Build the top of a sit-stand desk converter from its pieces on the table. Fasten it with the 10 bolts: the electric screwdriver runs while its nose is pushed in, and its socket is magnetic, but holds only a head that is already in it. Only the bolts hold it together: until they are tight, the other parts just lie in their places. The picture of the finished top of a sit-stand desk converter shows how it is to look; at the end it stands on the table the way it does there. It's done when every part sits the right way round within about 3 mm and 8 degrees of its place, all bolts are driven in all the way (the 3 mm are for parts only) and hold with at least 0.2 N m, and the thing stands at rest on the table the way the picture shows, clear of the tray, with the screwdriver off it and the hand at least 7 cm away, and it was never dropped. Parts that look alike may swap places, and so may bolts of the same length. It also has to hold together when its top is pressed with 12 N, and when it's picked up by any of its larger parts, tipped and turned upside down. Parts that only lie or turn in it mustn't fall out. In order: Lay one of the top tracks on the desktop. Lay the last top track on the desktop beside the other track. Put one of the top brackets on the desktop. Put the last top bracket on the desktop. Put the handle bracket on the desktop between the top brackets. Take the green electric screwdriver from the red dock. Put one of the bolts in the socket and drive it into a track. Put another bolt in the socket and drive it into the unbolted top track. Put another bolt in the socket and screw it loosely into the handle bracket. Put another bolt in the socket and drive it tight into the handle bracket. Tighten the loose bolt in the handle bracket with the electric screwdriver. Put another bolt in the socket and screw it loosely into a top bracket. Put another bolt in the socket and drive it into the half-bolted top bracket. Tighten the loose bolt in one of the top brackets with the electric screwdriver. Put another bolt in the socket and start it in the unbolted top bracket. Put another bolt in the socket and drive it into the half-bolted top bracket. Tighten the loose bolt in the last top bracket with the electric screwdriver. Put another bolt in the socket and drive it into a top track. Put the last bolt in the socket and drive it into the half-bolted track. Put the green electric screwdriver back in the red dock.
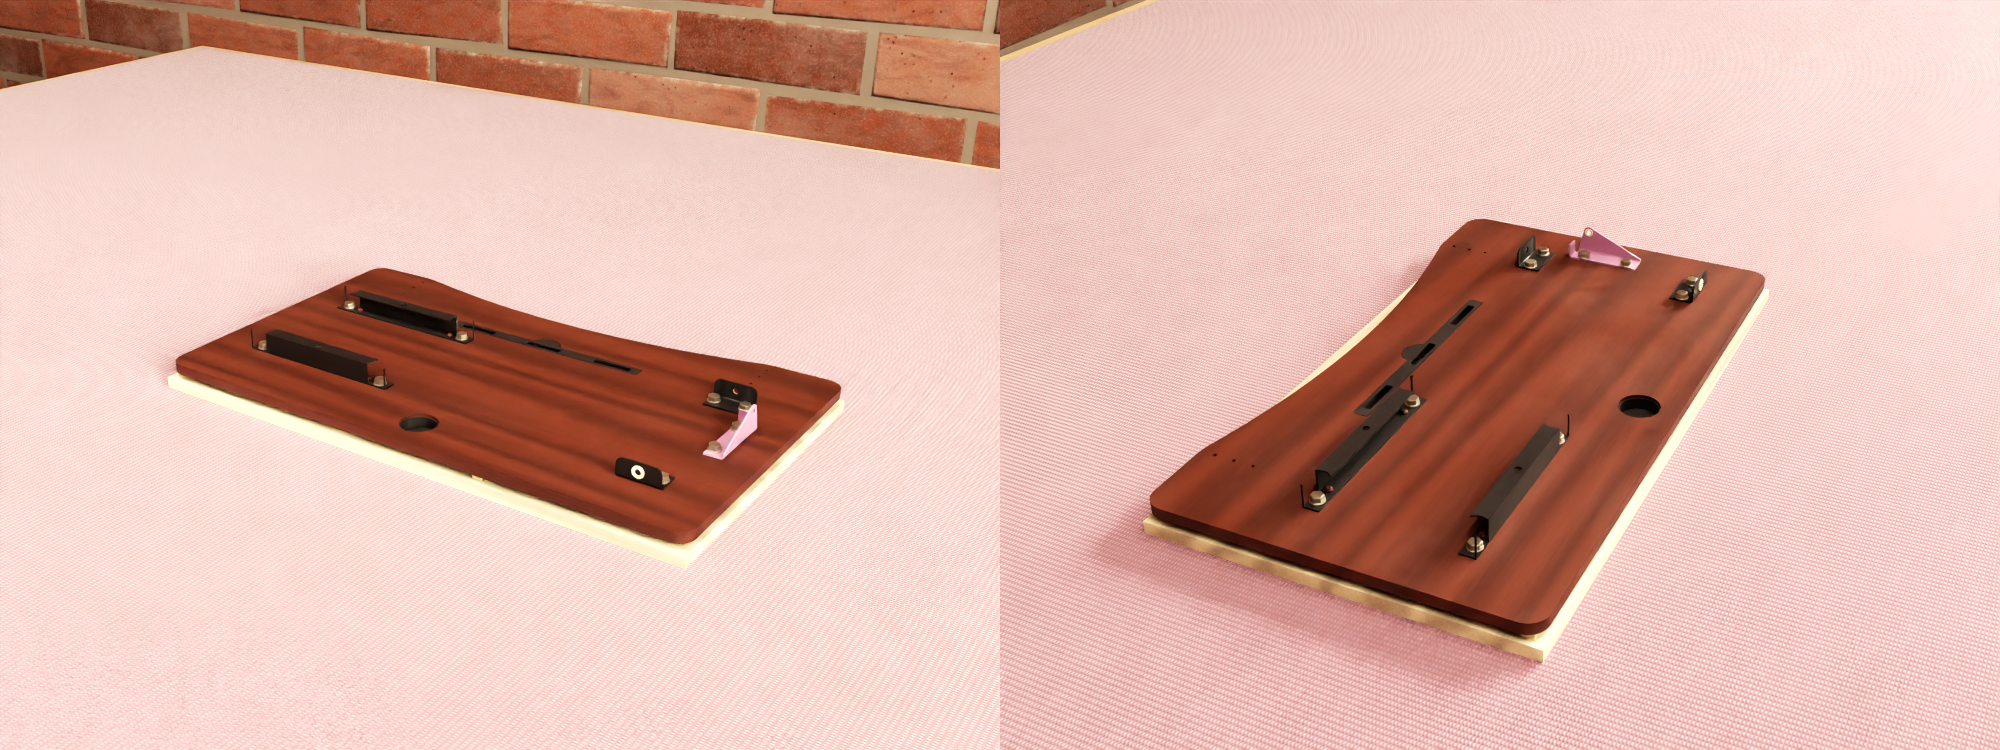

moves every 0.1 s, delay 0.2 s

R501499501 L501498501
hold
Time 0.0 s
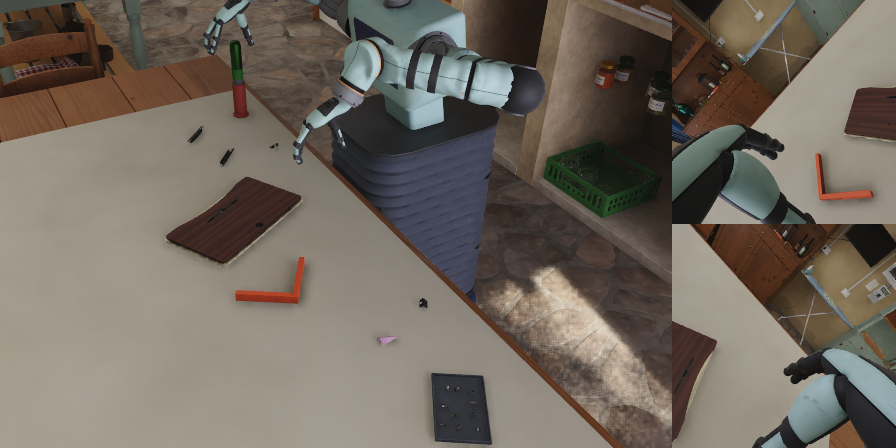C537 R440657637500600501413501451080t513490603i518589604m503589605e438619720 L494674545500600500588500548081t513510603i518411604m503410605e587639543

hold
R500498502
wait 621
R501499501
R503500500499500498500
R506503499497500494500
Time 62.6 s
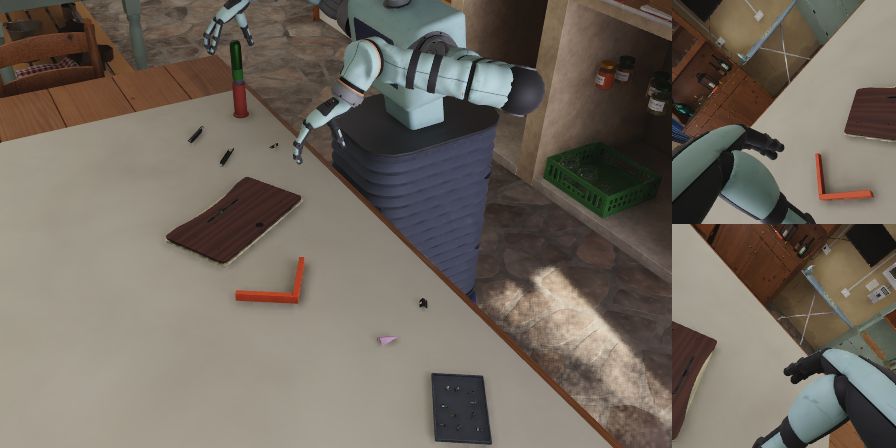C537 R440657637500600501413501451080t513490603i518589604m503589605e438619720 L494674545500600501588500548081t513510603i518411604m503410605e587639543

R510506497494501490500e497506503
R515508495492502485500e497507504
R521508493489504479500e495511505
R526508491487506473500e494516506
R530504489486507467500e494517508
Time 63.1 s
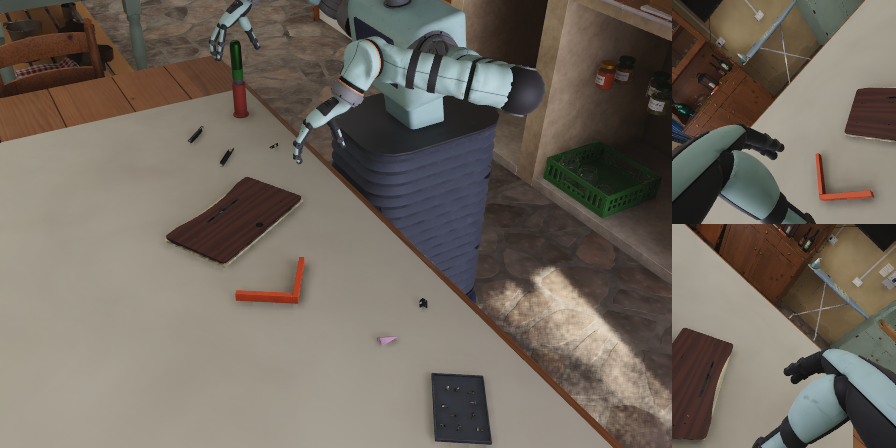C537 R445660634515599493413510452080t513490603i518589604m503589605e437621721 L494674545500600500588500548081t513510603i518411604m503410605e587639543

R533498489485510461500e493521510
R535488488484514454500e494521512
R533480489484518447500e495524514 L502499502
R526470489486521441500e495526516
R513461490488524435500e496527516
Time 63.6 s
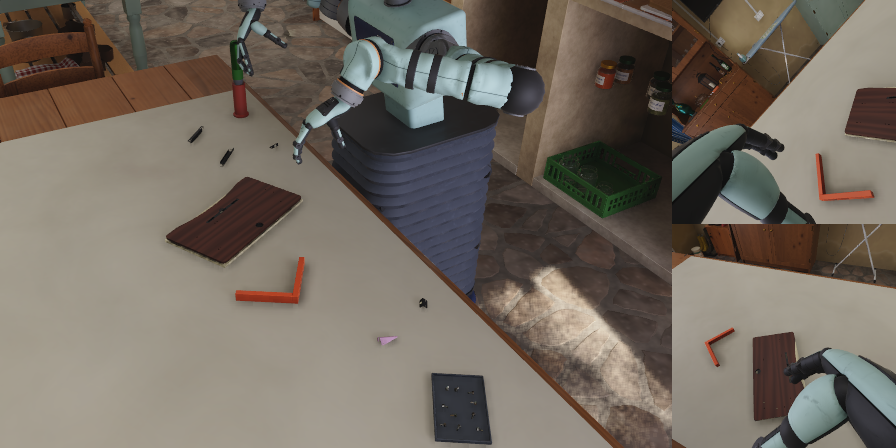C537 R463659627568563462427554459080t513490603i518589604m503590605e433630725 L494674545500600501588500548081t513510603i518411604m503410605e587639543

R496454492491526429500e497529518
R478451496494527424500
R461457501495527420500e502526520
R445470507496527417500
R431485512497527416500
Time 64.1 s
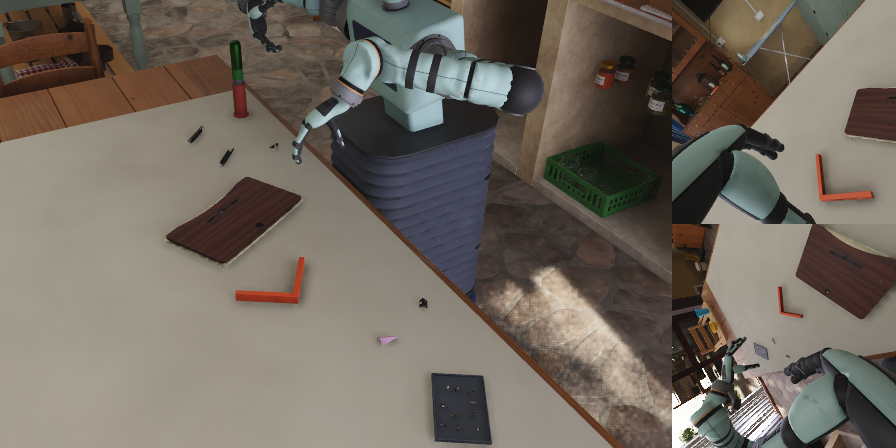C537 R465635620552462424512592462080t513490603i518589604m503590605e432643734 L493673545500600501588500548081t513510603i518411604m503410605e587639543

R423505518497526416500
R422525525496526417500
R429542533495528419500
R441555539495529423500
R456563543495530430500
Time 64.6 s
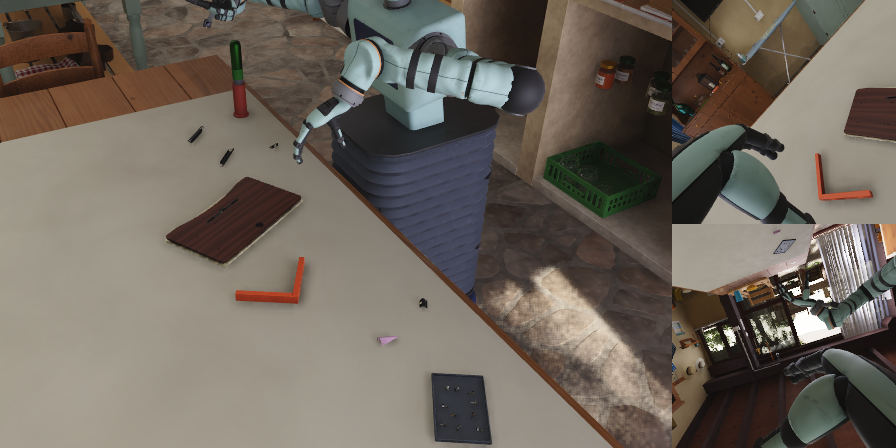C537 R424632627435472430573501432080t513490603i518589604m503590605e435656746 L494674546500600501588500548081t513510603i518411604m503410605e587639543

R470566546496531436500
R484566547497532442500e511508516
R496561547499531449500e510507514
R505554545501529455500e509506512
R511547541503527462500e507506509
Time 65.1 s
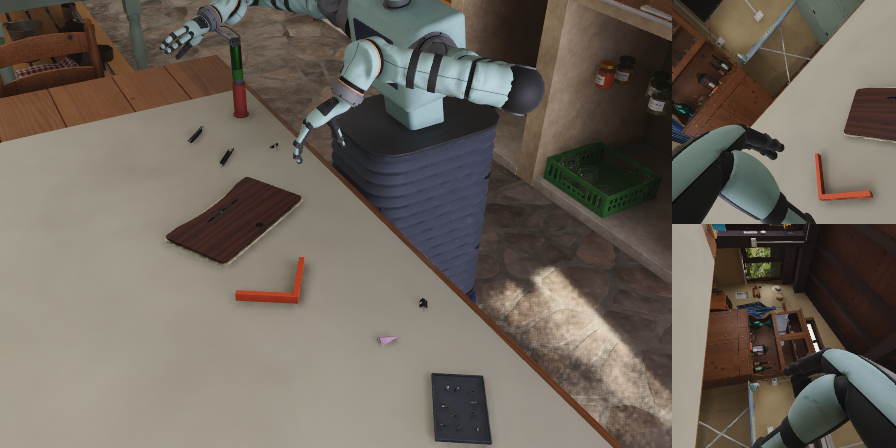C537 R401670652433569472482448416080t513490603i518589604m503590605e441662757 L494674546500600501588500548081t513510603i518411604m503410605e587639543

R515537537504524469500e507503508
R516529532504521475500e505503506
R515522526504517480500e504502504
R512515520504513485500e503502503
R509509514504509490500
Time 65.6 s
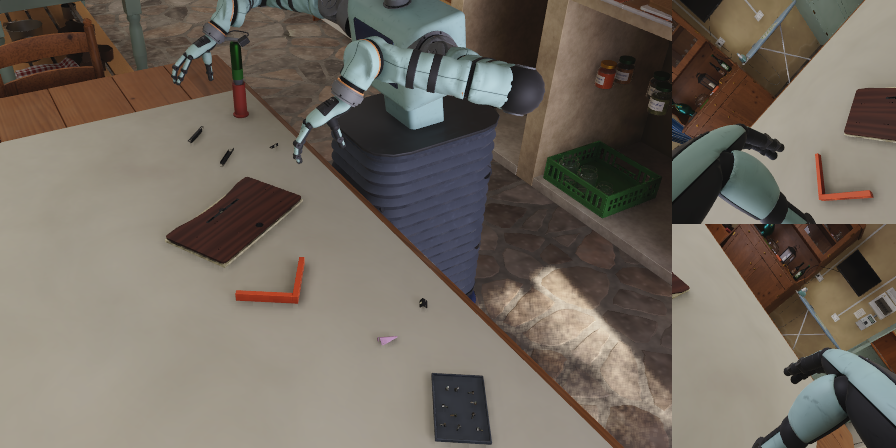C537 R409696674484599495422484440080t513490603i518589604m503590605e446665763 L494674546500600501588500548081t513510603i518411604m503410605e587639543

R506505508502504495500
R502500503501501498500
hold
hold
hold
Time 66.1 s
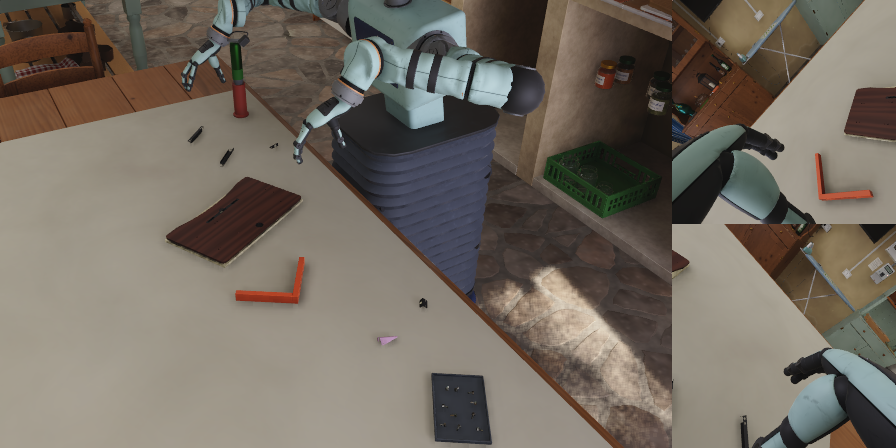C537 R413701680500600501413501451080t513490603i518589604m503590605e448664765 L494674546500600500588500548081t513510603i518411604m503410605e587639543

hold
hold
hold
R501499501
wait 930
B500496500
B500487500
B500476500
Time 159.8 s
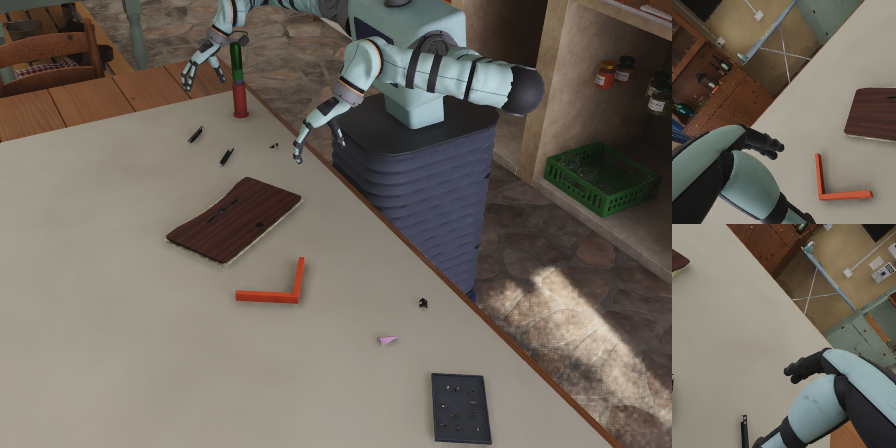C537 R413701680501600501413501451080t513490603i518589604m503590605e448664765 L494674546500600501588500548081t513510603i518411604m503410605e587639543

B500465499
B500455499
B499447499
B499441499
B500438499
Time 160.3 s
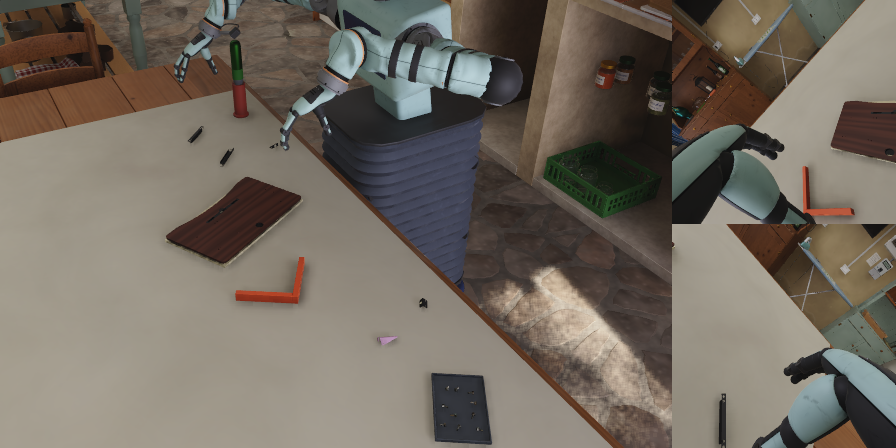C537 R404701697501600501413501451080t513490603i518589604m503590605e441664779 L485674562500600501588500548081t513510603i518411604m503410605e579639556

B500437499
B499437499
B499439500
B500444500
B500452499
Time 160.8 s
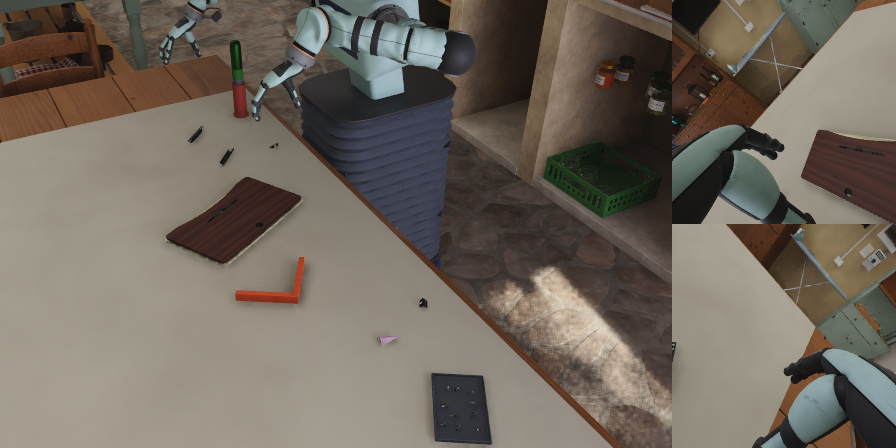C537 R388701727501600501412501452080t513490603i518589604m503590605e424664809 L468674592500600501588500548081t513510603i518411604m503410605e563639586

B500461499
B500471499
B500482500
hold
hold
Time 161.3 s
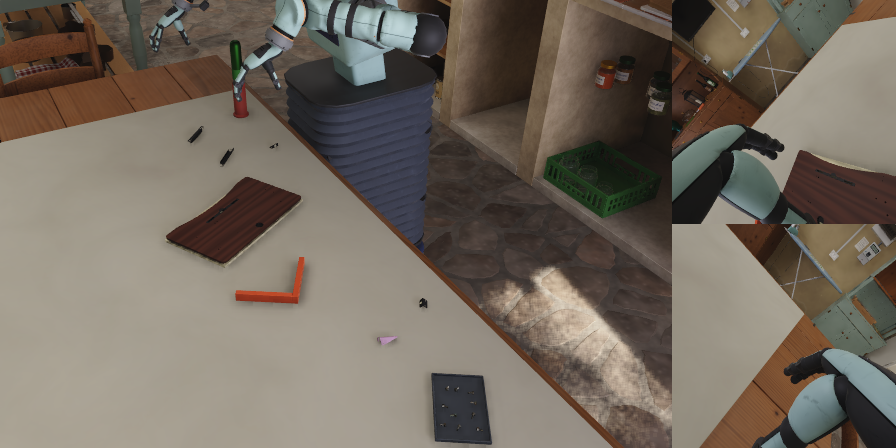C537 R377701748501600501412501452080t513490603i518589604m503590605e413664830 L456673613500600500588500547081t513510603i518411604m503410605e551639608

hold
hold
hold
hold
hold
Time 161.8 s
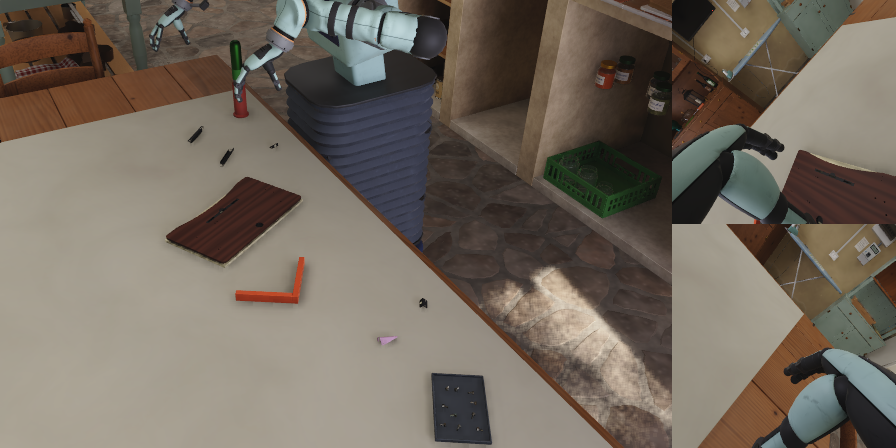C537 R377701747501600501412501452080t513490603i518589604m503590605e412664832 L457674612500600501588500547081t513510603i518411604m503410605e550639609

hold
hold
hold
hold
Rm500498500
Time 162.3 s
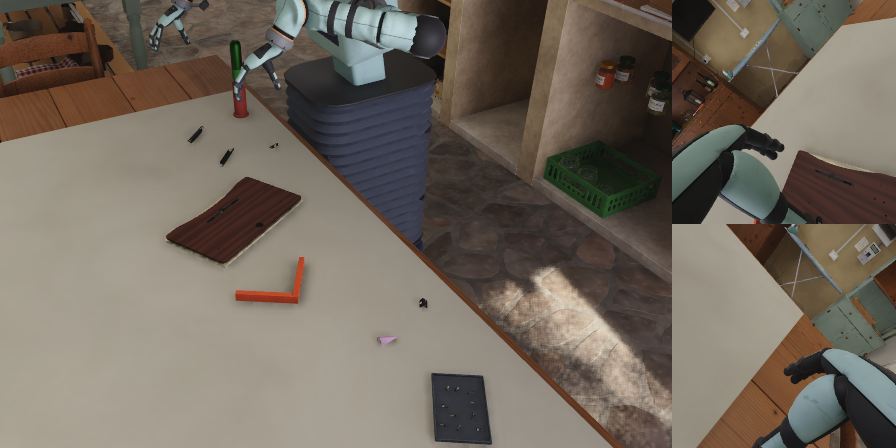C537 R377701748501600501412501452080t513490603i518589604m503590605e412664832 L457674612500600501588500547081t513510603i518411604m503410605e550639609

Ri498500500m500484499
Ri497500500m500463488
Ri496500500m501454468
Ri497500500m502465463
hold
Rm501496489
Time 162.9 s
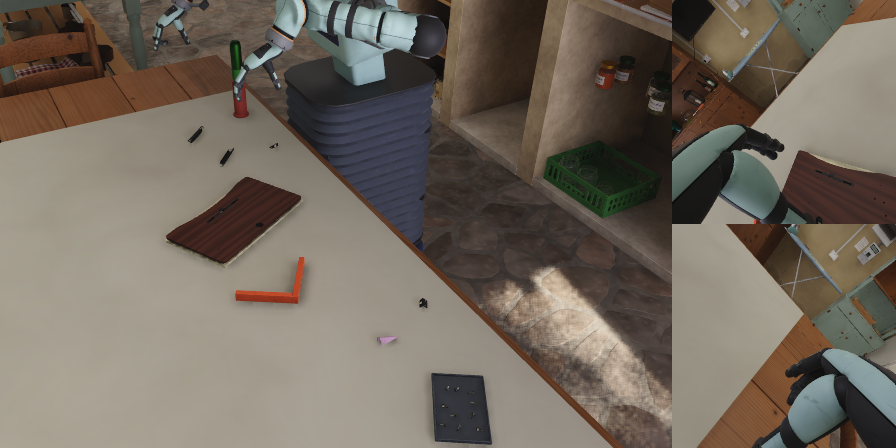C537 R377701748501600501412501452065t513490603i514589604m504545584e412664832 L457674612500600500588500548081t513510603i518411604m503410605e550639609

Rm500499494
Rm500500496
Rm500500497
Rt500501500i500499500
R502500498500497500500t500506501i500493501
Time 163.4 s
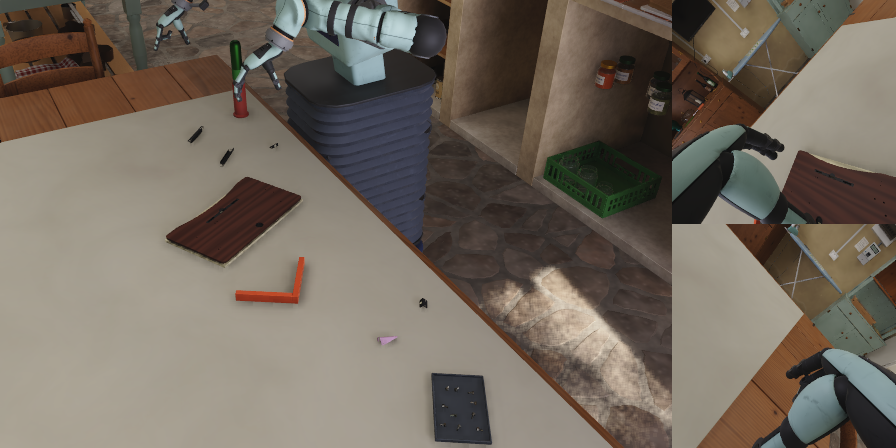C537 R377701748501600501412501452060t513489603i513588604m505537563e412664832 L457674612500600500588500547081t513510603i518411604m503410605e550639609

R503502495500493500500t500509499i499489495
R505505489500487500500t500512494i500489490
R507508483500480500500t500513488i500492488
R509511477499473500500t500511488i501492489
R511513473499468500500t500511492i500490495
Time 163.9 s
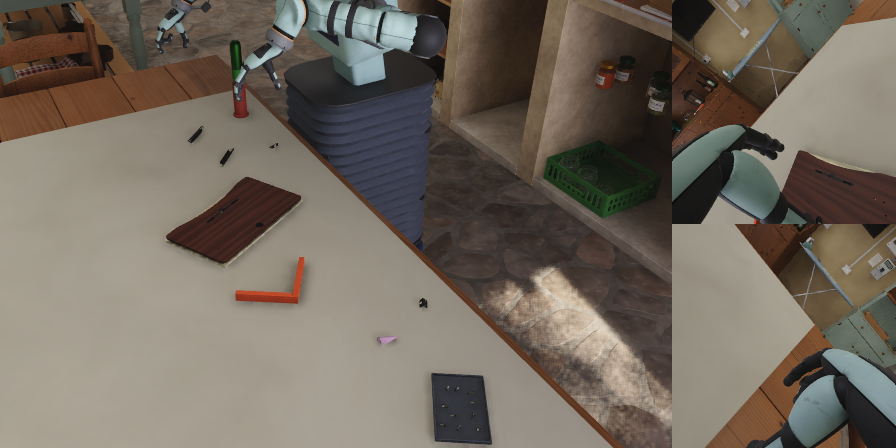C537 R378703744501600502421501439040t513502601i513573599m505537563e411667831 L457674612500600500588500548081t513510603i518411604m503410605e550639609

R511513472499466500500t501511496i501490497
R512513472499466500500t501510499i501490500
R512514472500466500500t501510500i501495500e491525473
R512513471500466501500i501495500
R512513471499466500500t499498500i500497499
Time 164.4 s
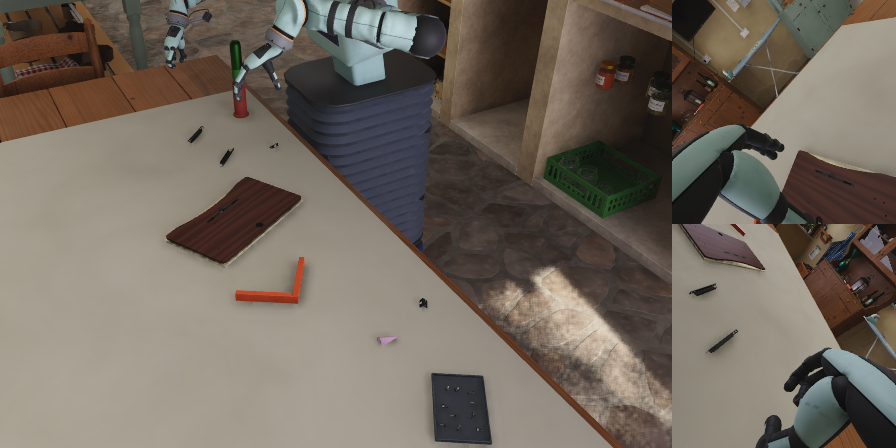C537 R384711729500600501471501404017t514518591i514559592m505537563e408678822 L457674612500600500588500548081t513510603i518411604m503410605e550639609

R512513472499466500500t500503497i501490496m500500498
R511514472499466501500t501510495i503485493m500500497
R511514472500466501500t502515493i503484492
R512513472500466500500t500496502i499506503m500500499
R512513472500466500500t499494503i497512506m500500502
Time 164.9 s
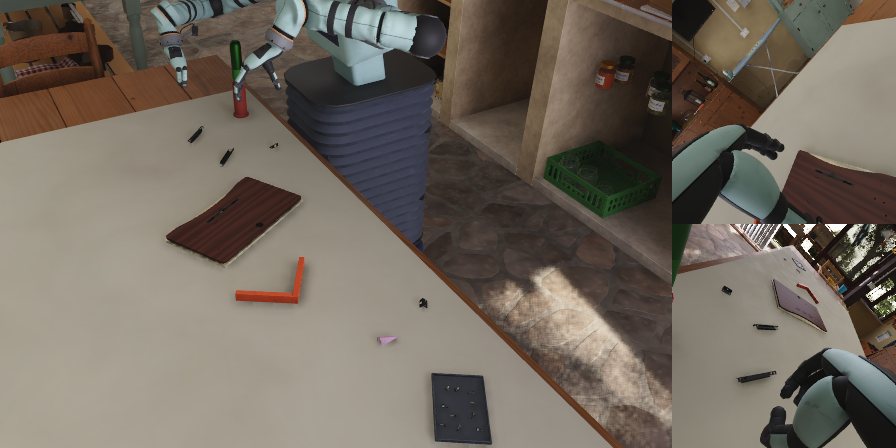C537 R390720712500600501536501407001t514528588i517545587m505537560e403688803 L457674612500600500588500548081t513510603i518411604m503410605e550639609

R512513472500466501500
R511513472499467501500t500498502m500500502
R510514475499470500500t500499501
R509515478500473500500
R507516484500480501500
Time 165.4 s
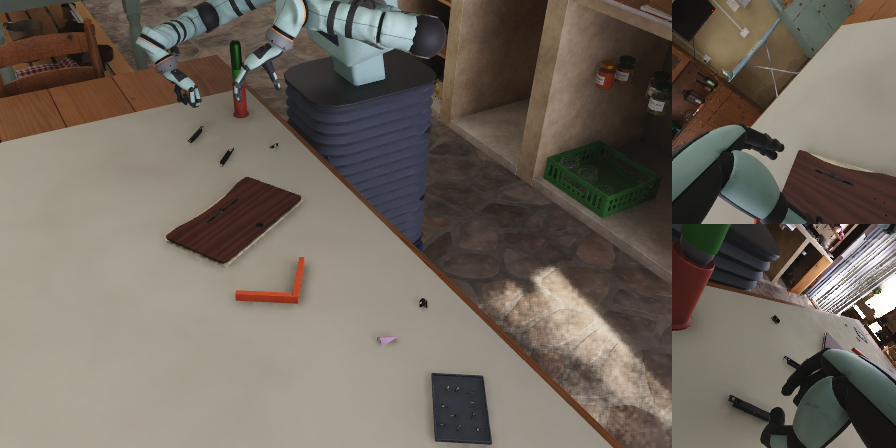C537 R396728696500600500586500448008t514524590i515555591m505537562e400690776 L457674612500600500588500548081t513510603i518411604m503410605e550639609

R505516490500488501500
R503512495500494501500
R501508499
R500504502
hold
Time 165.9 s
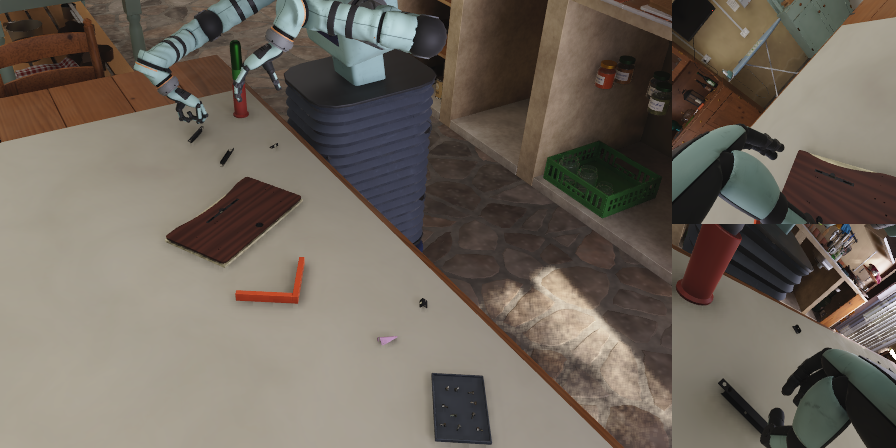C537 R399737688500600500596500474009t514524591i515555591m505537562e404690758 L457674612500600501588500548081t513510603i518411604m503410605e550639609

hold
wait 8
R501500501
R501503502
R500507504
R500511505499500501500
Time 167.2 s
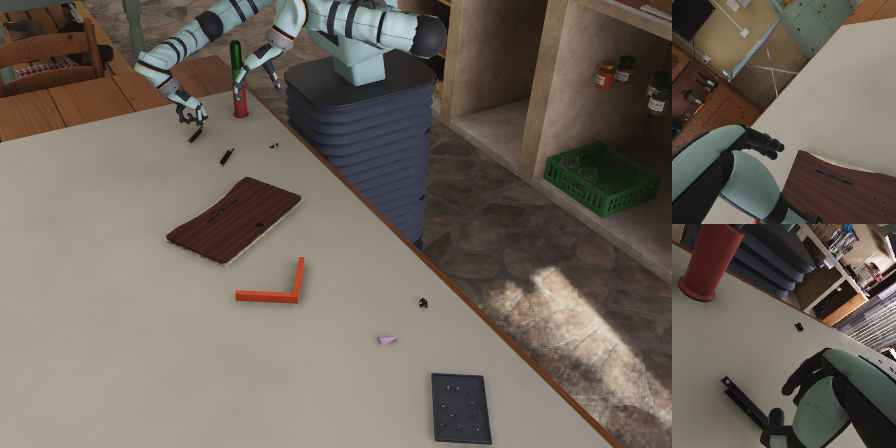C537 R399738689500600500596500473009t514524591i515555591m505537562e405691758 L457674612500600501588500547081t513510603i518411604m503410605e550639609

R500513505
R501514505
R501512504
R500509503
R500506502
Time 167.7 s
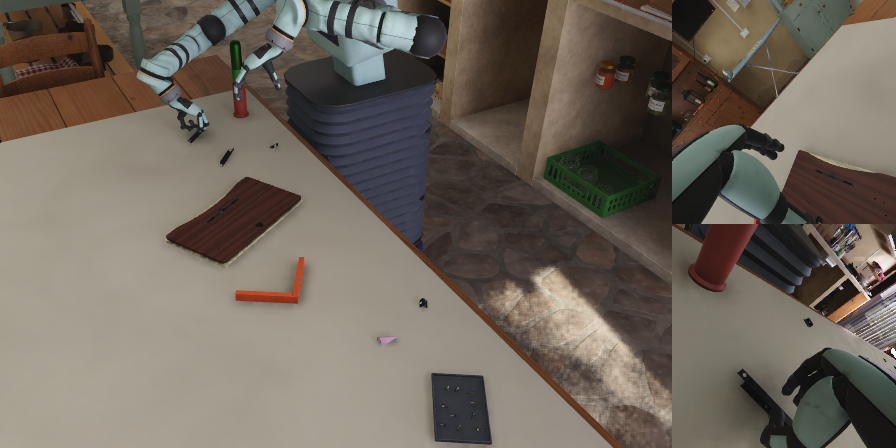C537 R399745690499600499596501473009t514524591i515555591m505537562e407694759 L457674612500600501588500547081t513510603i518411604m503410605e550639609

R501503501
hold
hold
hold
hold
